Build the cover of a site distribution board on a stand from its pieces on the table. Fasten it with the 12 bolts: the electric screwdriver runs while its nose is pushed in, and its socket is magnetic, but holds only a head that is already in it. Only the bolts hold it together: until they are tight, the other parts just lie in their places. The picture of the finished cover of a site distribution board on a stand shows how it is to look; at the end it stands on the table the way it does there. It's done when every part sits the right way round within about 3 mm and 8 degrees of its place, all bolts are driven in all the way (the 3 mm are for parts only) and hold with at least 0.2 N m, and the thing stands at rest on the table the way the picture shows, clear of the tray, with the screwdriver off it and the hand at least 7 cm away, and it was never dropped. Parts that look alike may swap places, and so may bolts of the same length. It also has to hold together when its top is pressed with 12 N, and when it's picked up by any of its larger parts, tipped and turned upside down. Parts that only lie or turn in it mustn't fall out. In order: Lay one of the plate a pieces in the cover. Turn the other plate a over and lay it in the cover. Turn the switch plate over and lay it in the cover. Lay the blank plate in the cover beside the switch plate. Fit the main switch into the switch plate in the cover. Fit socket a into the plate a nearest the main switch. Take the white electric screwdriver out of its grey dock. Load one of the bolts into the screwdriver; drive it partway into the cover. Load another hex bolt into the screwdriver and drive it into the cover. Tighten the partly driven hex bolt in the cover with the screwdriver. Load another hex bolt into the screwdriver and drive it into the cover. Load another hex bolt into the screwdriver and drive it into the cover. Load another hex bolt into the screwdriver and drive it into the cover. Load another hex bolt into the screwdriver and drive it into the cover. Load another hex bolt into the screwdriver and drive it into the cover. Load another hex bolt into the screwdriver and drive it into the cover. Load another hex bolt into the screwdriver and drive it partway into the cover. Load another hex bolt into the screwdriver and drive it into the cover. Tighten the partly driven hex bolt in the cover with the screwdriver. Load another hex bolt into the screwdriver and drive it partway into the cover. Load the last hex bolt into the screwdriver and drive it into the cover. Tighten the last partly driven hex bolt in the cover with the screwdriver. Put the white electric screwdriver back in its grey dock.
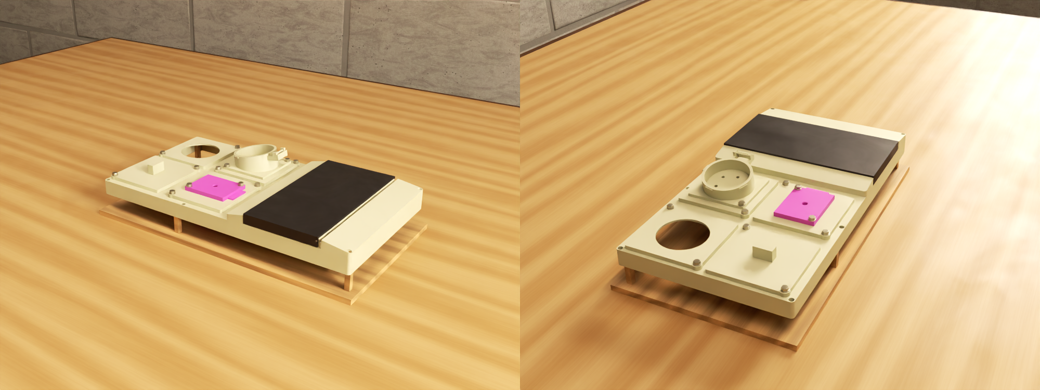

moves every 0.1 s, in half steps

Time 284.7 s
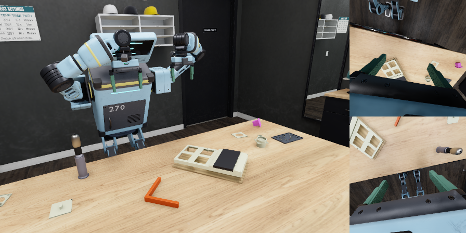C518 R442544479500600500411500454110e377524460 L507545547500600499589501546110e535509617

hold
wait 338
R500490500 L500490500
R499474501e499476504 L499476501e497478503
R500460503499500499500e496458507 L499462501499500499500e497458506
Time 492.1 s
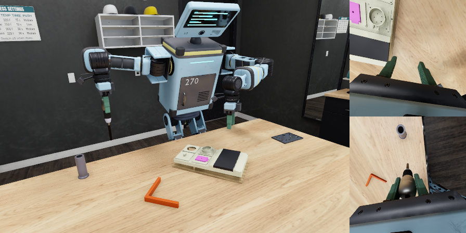C518 R419564467500600500454500589034e390512539 L564599492500600500545500589057e621533544

L517506505500504500460
L539512511500510500460
L566520520500518500500
L587526527500522500500
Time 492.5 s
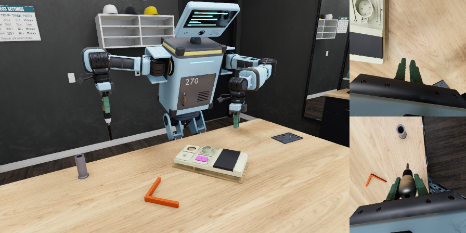C518 R419564467500600500454500589034e390512539 L574602495500600499553500585012e627534548

L597528531500524500500
L600528530501526501500
L597526531501528501500
L597526528500526500500
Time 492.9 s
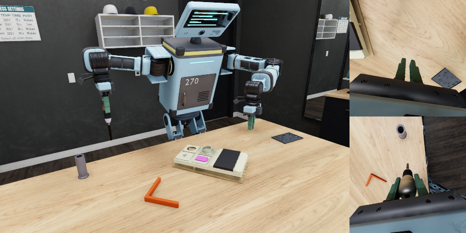C518 R419564467500600500454500589034e390512539 L596608502500600500569501572012e641536560

L597524528500526500500
L596524529500526500500
L599526529500526500500
L599530529501526499500
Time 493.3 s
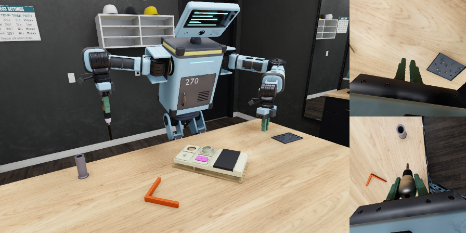C518 R419564467500600500454500589034e390512539 L617614508499600499582501558012e651537572

L600530530501526499500
L594528531500526500500e526498549
L593524532500526500500
L592520534500528500500
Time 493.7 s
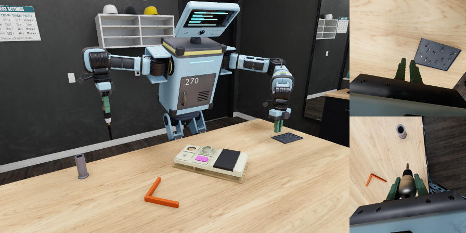C518 R419564467500600500454500589034e390512539 L638619514500600500592500540012e657537583

L595524536500528500500
L597526533500526500500
L590530529500524500500
L577534523500520500500
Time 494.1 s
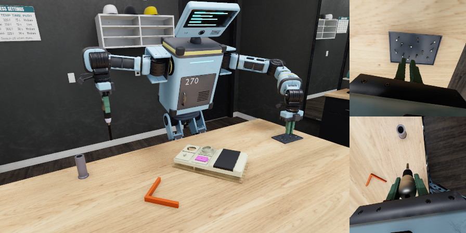C518 R419564467500600500454500589034e390512539 L657626521499600500597501522012e660539592

L550536514501512499500
L520534505501506499500
L504524498
L501512499
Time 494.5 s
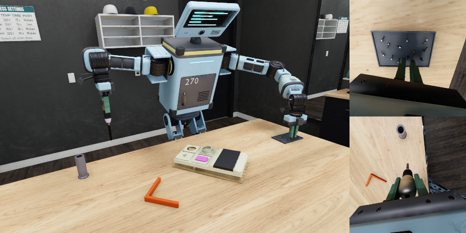C518 R419564467500600500454500589034e390512539 L662632522500600500598500518012e659542591

L499504499
L499504499
L499502499
hold
hold
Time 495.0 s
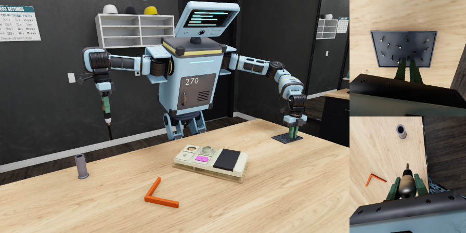C518 R419564467500600500454500589034e390512539 L662632522500600500598500518012e659543591

hold
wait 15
L500504500
L500508500
L499508499
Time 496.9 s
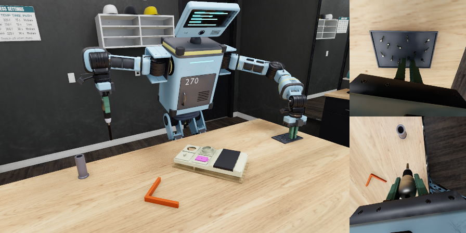C518 R419564467500600500454500589034e390512539 L662633522500600500598500518012e659543591

L499506499
L500506500
L500506500
L500506500
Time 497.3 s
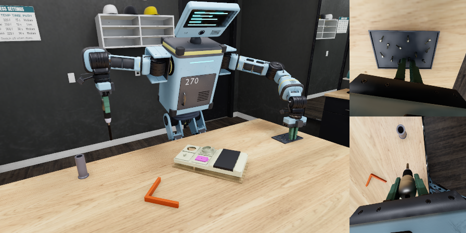C518 R419564467500600500454500589034e390512539 L662634522500600500598500518012e658544590

L500506500
hold
L500502500500500500488
hold
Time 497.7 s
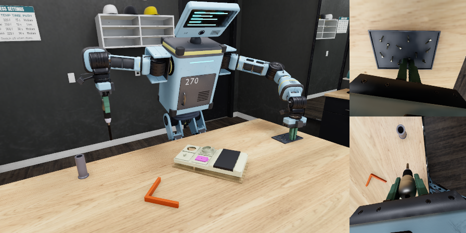C518 R419564467500600500454500589034e390512539 L662635522500600500598500518002e658544590

L501502501
hold
hold
hold
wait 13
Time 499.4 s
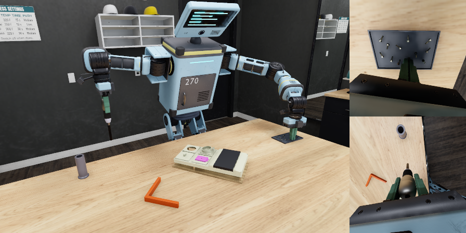C518 R419564467500600500454500589034e390512539 L662635522500600500598500518001e658544590

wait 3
R507498501 L500496500
R528494505500496500500 L496478499501498501500
R553492511500492500500 L483460495504496504500
R574492517500488500500 L459456492512490511500
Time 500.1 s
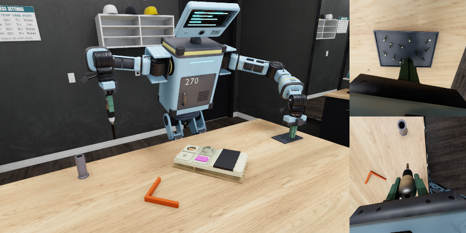C518 R425564468500600500451500587034e391512537 L660630522499600502598501520001e659542590

R590492521500486500500 L437466488519484518500e489486462
R600490522500486500500 L429474486522482520500
R603490522501484499500 L426480486525482520500
R603490522501484499500 L423480486525482520500
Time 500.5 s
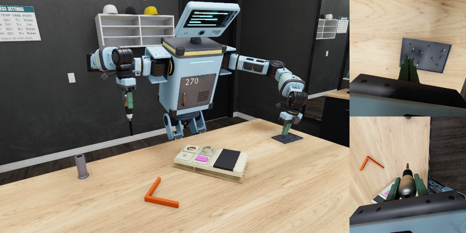C518 R445562473500600500442500582034e393516529 L646624519484597516594510533001e655541581

R601492523500484500500 L422478487525482520500
R600492525499484499500 L420476486522480520500
R601490526500484497500 L420476486522480520500
R603486525501486499500 L423478483523482522500
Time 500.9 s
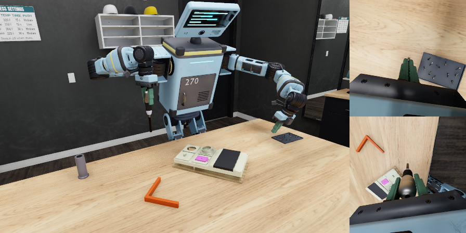C518 R467560478501600499433501574034e401523513 L628619516466590529586517548001e650543573

R606486525500486500500e575538408 L424478481523482522500
R606490525500484500500 L426476483523480519500
R603492528500484500500e586516422 L427474484523480519500
R601494526501484499500e585496432 L423474486523482522500
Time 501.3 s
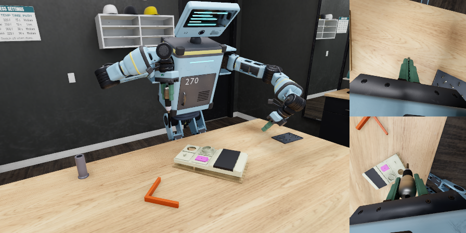C518 R490558484500600500425500566034e418530494 L612614512449577538575519563001e642546565

R601490523500484497500e586474440 L420472486522482520500
R603488522499484499500e589460446 L422474487523482519500
R603484525500484500500e592450454 L423476486523480522500
R603482525500486500500e598454463 L424474481522480520500
